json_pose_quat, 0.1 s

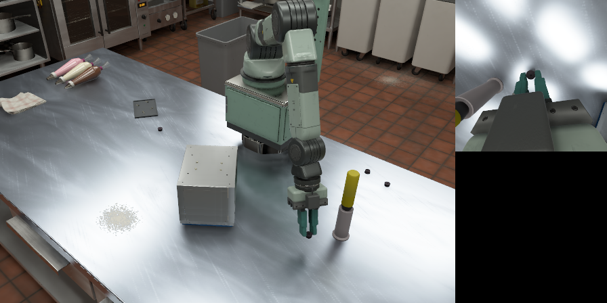R 358 402 58, 21 27 -94, 80 -60 0, 18. Camera 1136 790 892, -62 -54 -57, -66 75 0
{"arm": {"position": [0.358, 0.402, 0.058], "rotation": [0.075, -0.882, -0.440, -0.154], "gripper": 0.018}}

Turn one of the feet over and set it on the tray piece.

{"arm": {"position": [0.373, 0.379, 0.095], "rotation": [0.049, -0.864, -0.494, -0.087], "gripper": 0.000}}
